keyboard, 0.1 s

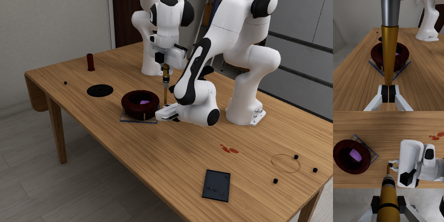R 15 542 1194, -1 100 -1, 66 0 -75, 30. L 22 721 1184, -63 29 72, 75 0 66, 2. Camera 859, 1 53 85, 100 -3 0

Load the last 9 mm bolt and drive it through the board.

R> x30 L> x2
